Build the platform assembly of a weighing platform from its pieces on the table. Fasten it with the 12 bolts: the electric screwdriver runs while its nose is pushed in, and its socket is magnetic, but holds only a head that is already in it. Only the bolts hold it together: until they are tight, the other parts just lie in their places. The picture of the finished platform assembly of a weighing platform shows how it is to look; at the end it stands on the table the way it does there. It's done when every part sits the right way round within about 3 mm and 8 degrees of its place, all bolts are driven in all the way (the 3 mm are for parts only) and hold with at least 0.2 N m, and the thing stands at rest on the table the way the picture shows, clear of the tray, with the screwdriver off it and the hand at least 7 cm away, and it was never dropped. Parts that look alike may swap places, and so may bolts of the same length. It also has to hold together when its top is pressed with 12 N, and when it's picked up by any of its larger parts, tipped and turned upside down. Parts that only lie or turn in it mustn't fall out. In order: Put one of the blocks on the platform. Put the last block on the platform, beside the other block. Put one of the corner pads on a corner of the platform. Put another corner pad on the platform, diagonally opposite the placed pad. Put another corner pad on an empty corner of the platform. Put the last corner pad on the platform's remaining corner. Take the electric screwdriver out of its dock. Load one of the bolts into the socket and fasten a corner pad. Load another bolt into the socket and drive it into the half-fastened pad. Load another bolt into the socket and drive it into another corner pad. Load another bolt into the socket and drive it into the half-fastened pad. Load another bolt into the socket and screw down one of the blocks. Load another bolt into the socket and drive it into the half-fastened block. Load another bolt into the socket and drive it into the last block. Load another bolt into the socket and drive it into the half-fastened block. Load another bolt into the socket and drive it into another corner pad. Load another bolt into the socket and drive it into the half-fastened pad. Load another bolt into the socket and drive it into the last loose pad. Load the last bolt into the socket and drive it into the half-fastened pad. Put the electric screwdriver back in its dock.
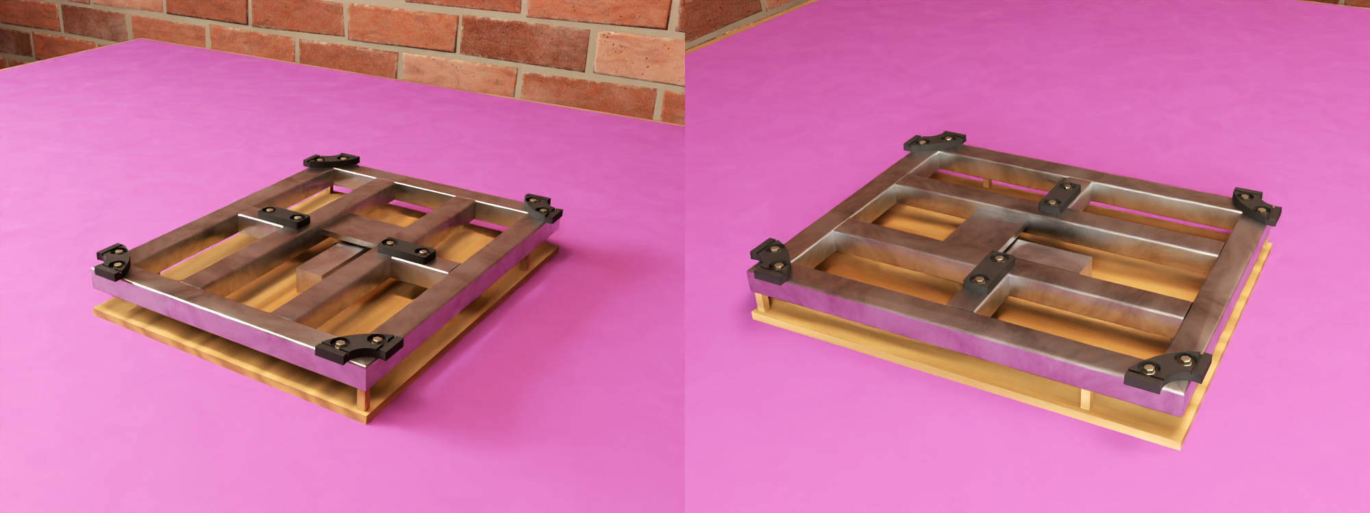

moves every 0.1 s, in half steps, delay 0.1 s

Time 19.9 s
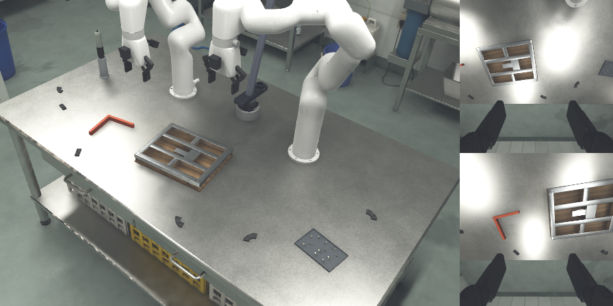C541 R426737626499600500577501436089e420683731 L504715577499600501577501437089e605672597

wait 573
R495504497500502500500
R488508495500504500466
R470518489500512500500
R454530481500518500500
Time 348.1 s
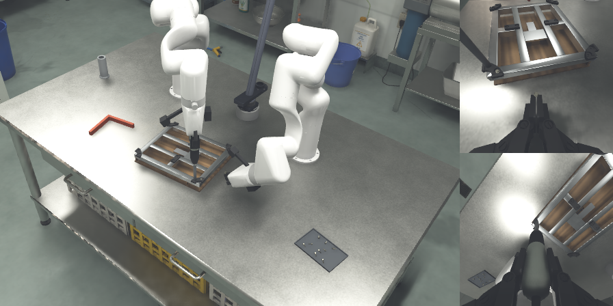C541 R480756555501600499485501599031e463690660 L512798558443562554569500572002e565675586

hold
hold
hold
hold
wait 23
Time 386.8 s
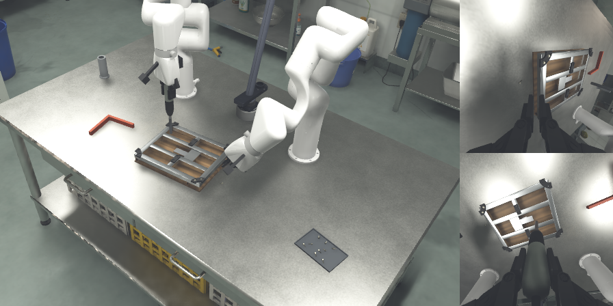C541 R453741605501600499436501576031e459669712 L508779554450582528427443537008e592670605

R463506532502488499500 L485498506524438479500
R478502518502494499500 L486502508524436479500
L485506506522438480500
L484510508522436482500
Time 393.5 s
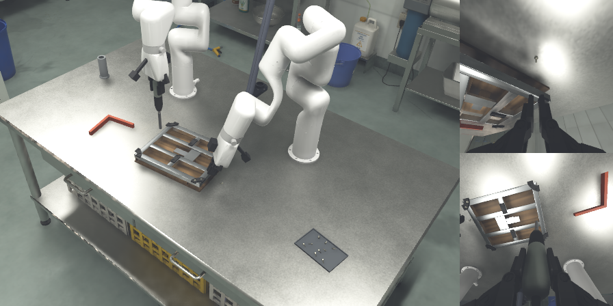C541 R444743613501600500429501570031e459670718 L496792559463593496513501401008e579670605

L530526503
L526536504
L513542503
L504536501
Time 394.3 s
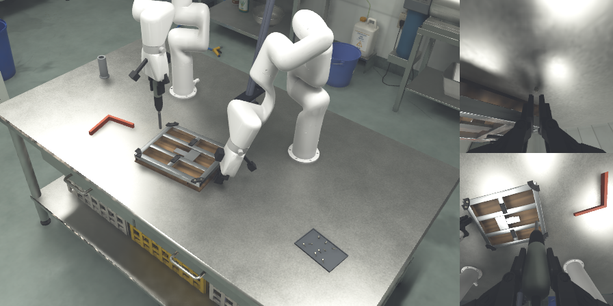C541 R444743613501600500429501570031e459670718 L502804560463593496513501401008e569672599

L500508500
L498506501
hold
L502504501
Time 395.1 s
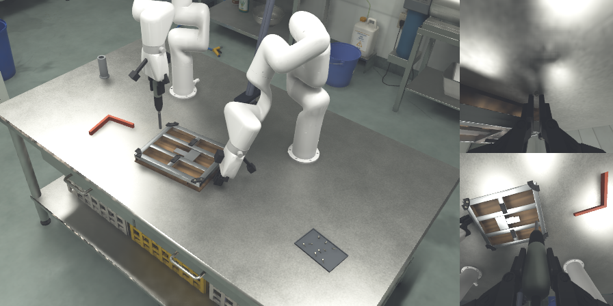C541 R444743613501600500429501570031e459670718 L502806560463593496513501401008e567672597

hold
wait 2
L502506501
hold
L502506501500500500495
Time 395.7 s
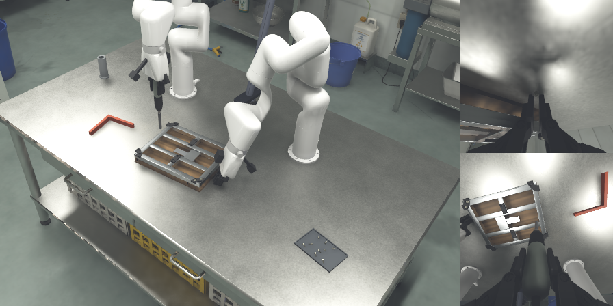C541 R444743613501600500429501570031e459670718 L502806560463593496513501401008e567672597

hold
L502506499499500498492
hold
L502506499500500500500
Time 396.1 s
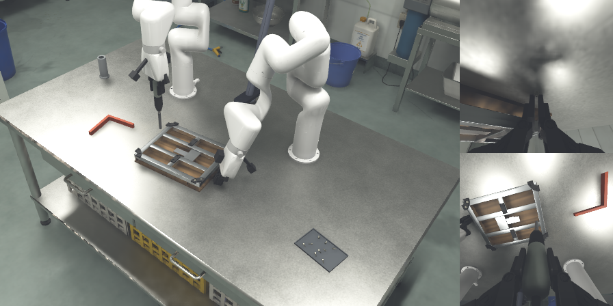C541 R444743613501600500429501570031e459670718 L502806560463593496513501401002e567672597

hold
hold
hold
hold
hold
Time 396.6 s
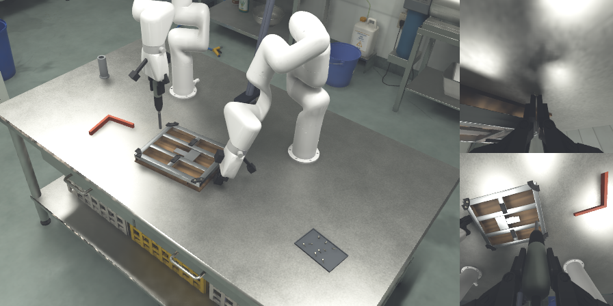C541 R444743613501600500429501570031e459670718 L502806560463593496513501401002e567672597

hold
hold
hold
hold
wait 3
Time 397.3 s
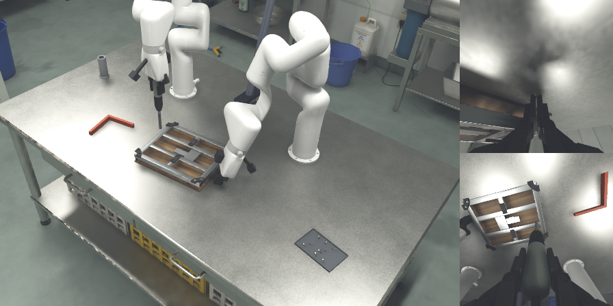C541 R444743613501600500429501570031e459670718 L502806560463593496513501401002e567672597

hold
hold
hold
hold
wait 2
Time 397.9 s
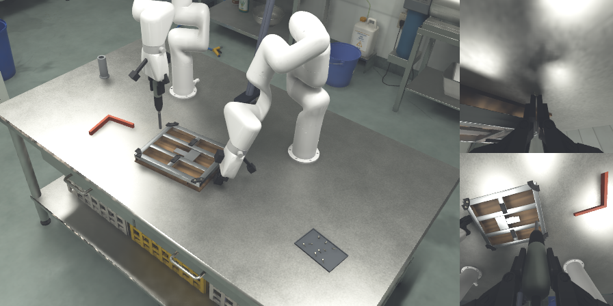C541 R444743613501600500429501570031e459670718 L502806560463593496513501401002e567672597

hold
hold
hold
hold
hold
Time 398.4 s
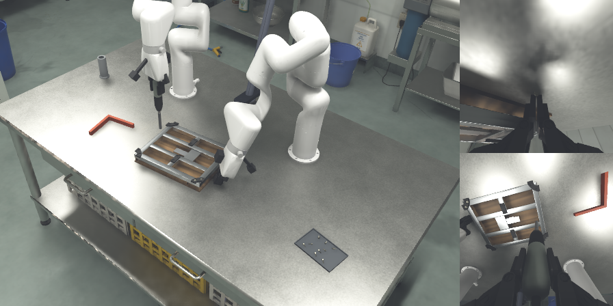C541 R444743613501600500429501570031e459670718 L502806560463593496513501401002e567672597

hold
hold
hold
hold
hold
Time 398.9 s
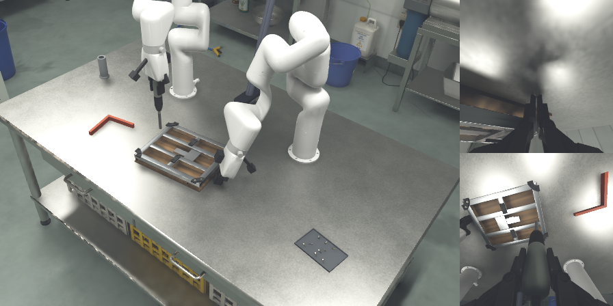C541 R444743613501600500429501570031e459670718 L502806560463593496513501401002e567672597

L502504499
L502502499
L500496500
L502482499
L499468498
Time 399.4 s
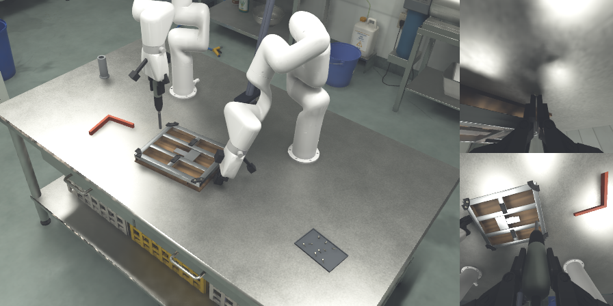C541 R444743613501600500429501570031e459670718 L502806560463593496513501401002e567672598

L499460498500502500500
L500454500500506500500
L502448499497520503500
L508452498493534504500
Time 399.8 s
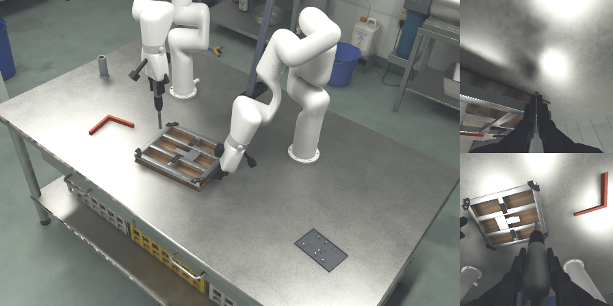C541 R444743613501600500429501570031e459670718 L501798560463593496511500401002e577670603

L505446497489550505500
L505446497485562506500e558500524
L505446497484568508500
L504450501484568508500
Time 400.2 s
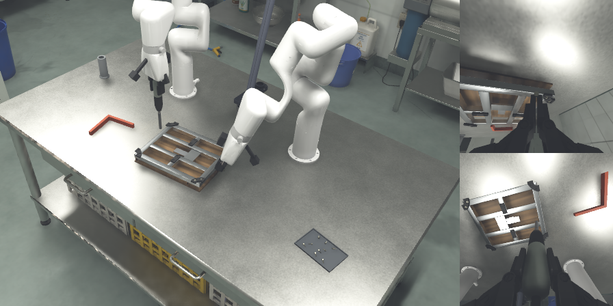C541 R444743613501600500429501570031e459670718 L503786560459591501476491403002e589669610

L502450499482568511500
L504456499483568513500
L506460498481568515500
L505466497479566516500
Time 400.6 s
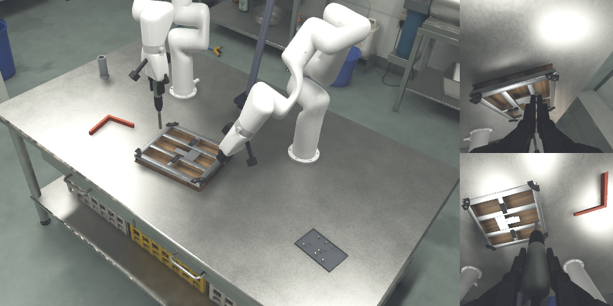C541 R444743613501600500429501570031e459670718 L504776560455589511433475430002e599671613

L503470497478566518500
L503474497478566520500
L505480497479564522500
L506484498477564523500
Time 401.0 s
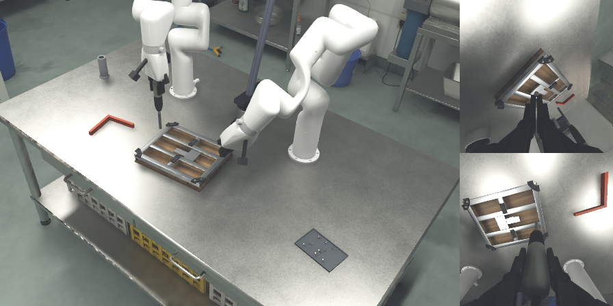C541 R444743613501600500429501570031e459670718 L504769559452585520413457475002e603671612

L506490498476562525500
L506496498476562527500e510502477
L506506498474560527500
L506510498474558527500
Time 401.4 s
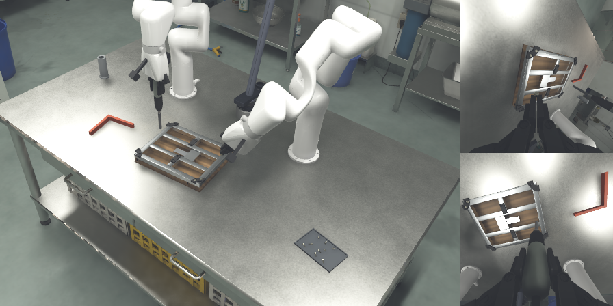C541 R444743613501600500429501570031e459670718 L506767559448580529423441525002e605672608

L506516498473558530500
L508522498474560534500
L506530498474558534500
L504534499472554536500
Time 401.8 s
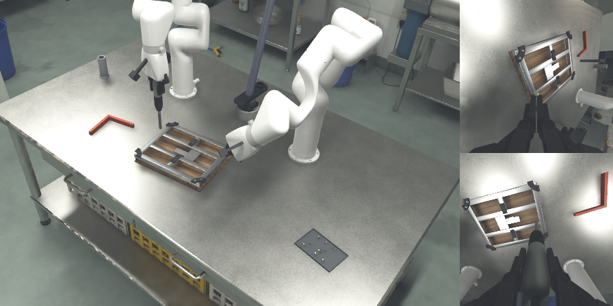C541 R444743613501600500429501570031e459670718 L507770559445575537458437565002e603671603

L504540501470554537500
L505544497471554539500
L505546497471552539500
L508552498469550541500
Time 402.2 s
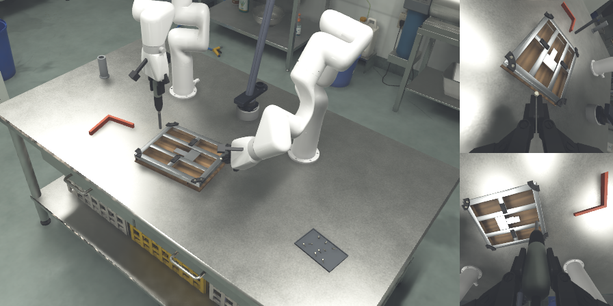C541 R444743613501600500429501570031e459670718 L509779559442568545506448585002e591670597

L507556496470550543500
L505556497472548542500
L506554498474544542500
L507548502477536537500
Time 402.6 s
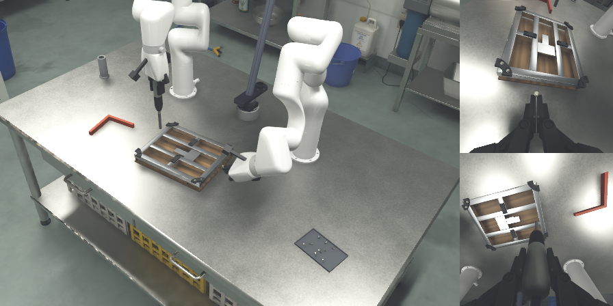C541 R444743613501600500429501570031e459670718 L510791558441561553550477583002e566673593

L504532501484524527500
L503516497491514515500
L501506498495506505500
hold
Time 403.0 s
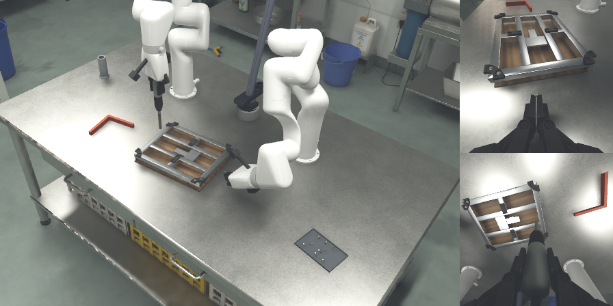C541 R444743613501600500429501570031e459670718 L511798558440556557569499573002e554680587

hold
hold
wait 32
R502498499
R509496494
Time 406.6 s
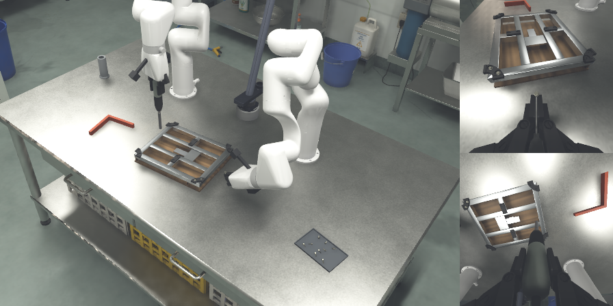C541 R444743613501600500429501570031e459670718 L511798558440556557569500573002e554679588

R519496485
R538494471
R555492459
R568488445
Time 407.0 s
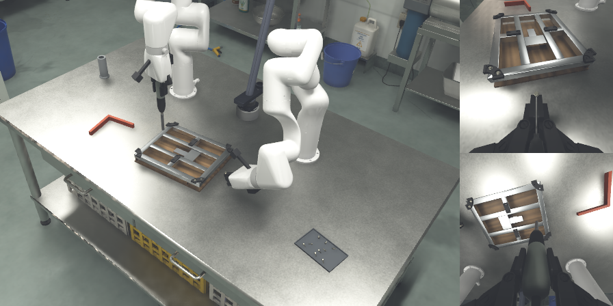C541 R448743610501600500429501570031e459669715 L511798558440556557569500573002e554679588

R570490443 L500500500501502502500
R574492443
R573494446 L500500500500500500500
R574494442
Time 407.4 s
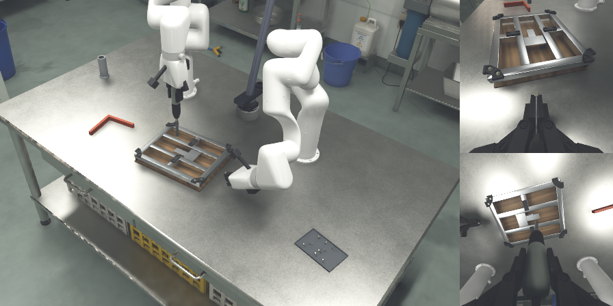C541 R463741598501600500429500570031e459670704 L511798558440555558569500572002e553680587

R572496442498500501500
R572500444
R573504446
R572506444
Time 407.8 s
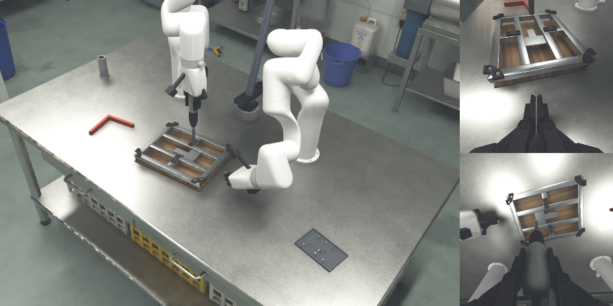C541 R480741585501600500429501570031e461672690 L511798558440556557569500572002e554680587

R574506443
R575508445
R571508446
R567510447
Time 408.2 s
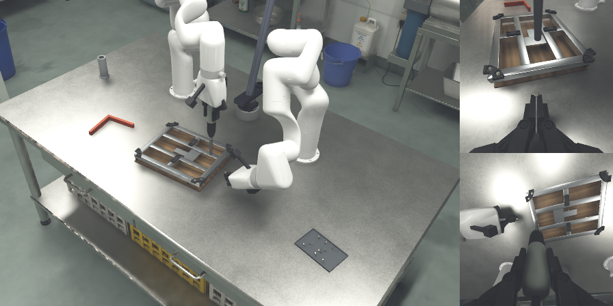C541 R496742573501600500429501570031e465679675 L511798558440556557569500572002e554680587

R556512454
R539506467
R522502482
R510496491
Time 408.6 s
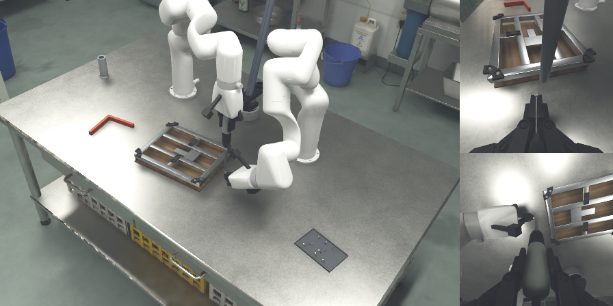C541 R508745564501600500429500570031e471688663 L511798558440556557569500572002e554680587

hold
hold
hold
hold
hold
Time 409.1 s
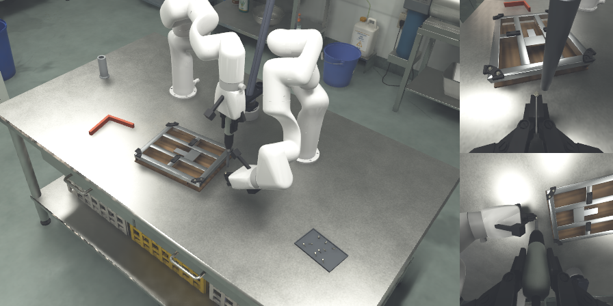C541 R509745563501600499429501570031e471689662 L511798558440556557569500572002e554680587

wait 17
R499500498500498500500
R497502497500488500500
R497504497500474500500
R494508493500452500500
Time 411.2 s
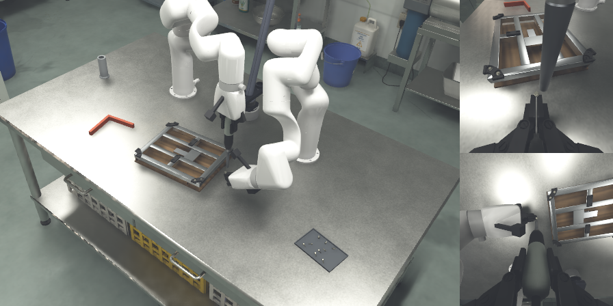C541 R509745562501600499424501565031e471689662 L511798558440556557569500572002e554680587

R494514491500434500500
R494516493500432500500
R495510497500440500500
R499508498500456500500
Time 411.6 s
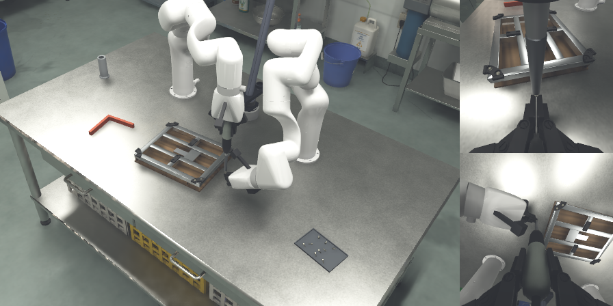C541 R508748561501600500403501525031e470691660 L511798558440556557569500572002e554680587

R500508500500472500500
R500504500500484500500
R498500501500498500500
R500502500500524500500
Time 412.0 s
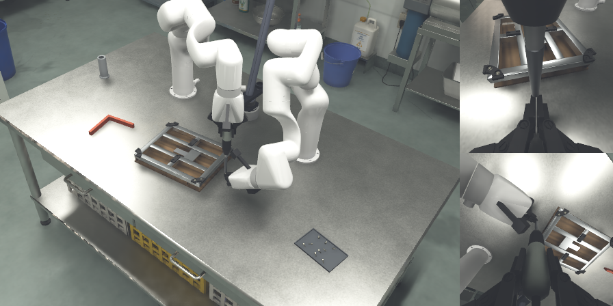C541 R508750560501600500400501506031e469691660 L511798558440556557569500572002e554680587

R502502499500548500500
R502500501500558500500
R501500504500560500500
R499500502500560500500
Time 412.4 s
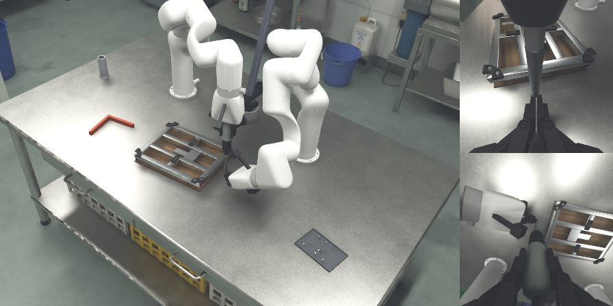C541 R508750561501600499408501540031e470691660 L511798558440556557569500572002e553680587

R498502501502560499500
R498502499502560499500
R499502498500558500500
R502502499500558500500
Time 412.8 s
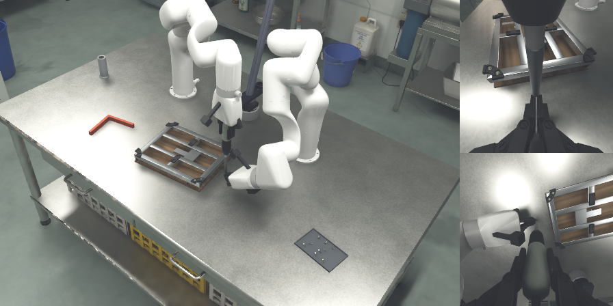C541 R507750561501600500435501576031e471690661 L511798558440556557569500572002e553680587

R501502502500560500500
R501502502500558500500
R502502501500558500500
R500502500500558500500
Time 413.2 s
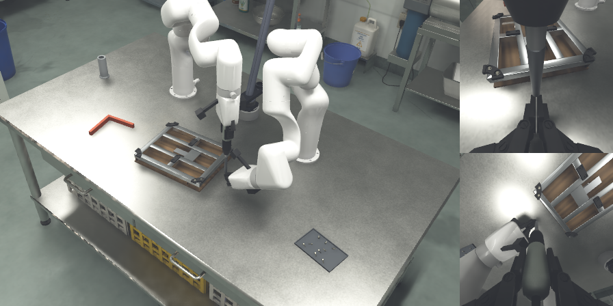C541 R507750561501600499475501597031e472690662 L511798558440556557569500572002e553680587

R500500500500560500500
R499500498500560500500
R502502499500560500500
R502502499500560500500
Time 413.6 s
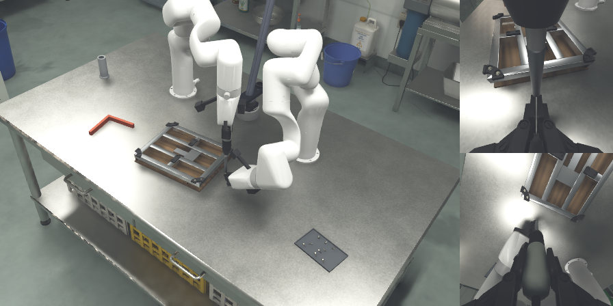C541 R507750561500600499520501598031e474690662 L511798558440556557569500572001e553680587

R501500502500548500500
R500502500500502500500
R500502500500460500500
R500502500500444500500
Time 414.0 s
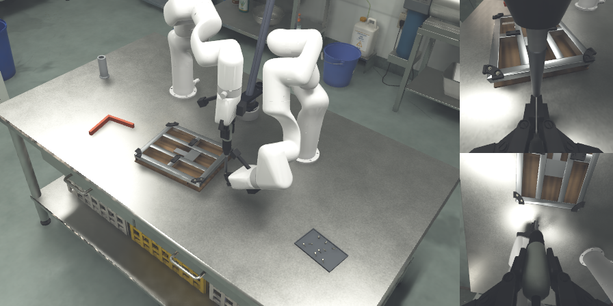C541 R508750561500600499536501593031e475690663 L511798558440556557569500572002e553680587

R498502501500442500500
R500502500500438500500
R500502500500448500500
R498504501500476500500
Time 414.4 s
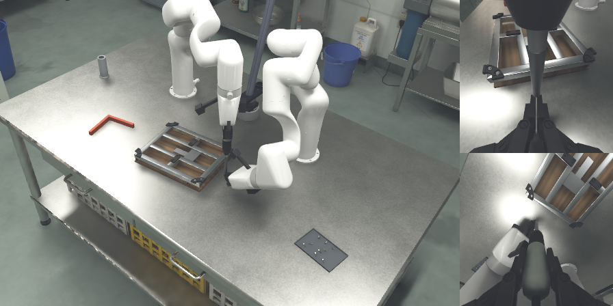C541 R508750561500600499492501600031e473690662 L511798558440556557569500572002e553680587

R500504500500502500500
hold
hold
R498502501500502500500
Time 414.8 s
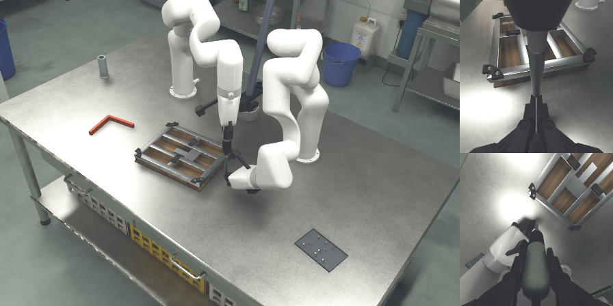C541 R508750561500600499488501599031e473690662 L511799558440556557569500572002e553680587

hold
hold
hold
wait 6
R500502500500492500500
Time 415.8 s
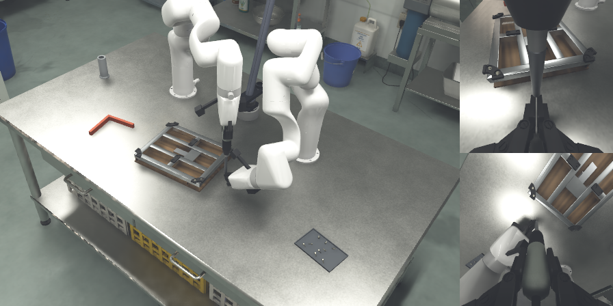C541 R507750561500600499489501599031e473690662 L511799558440556557569500572002e553680587

R501500498500472500500
R501498498500456500500
R500498500500450500500
R499498502500448500500
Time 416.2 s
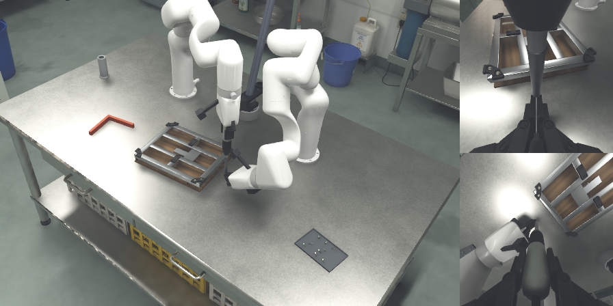C541 R508750561500600499466501594031e473690662 L511798558440556557569500572002e554680587

R498500501500450500500
R498500499500452500500
R497500497500450500500
R499500498500450500500
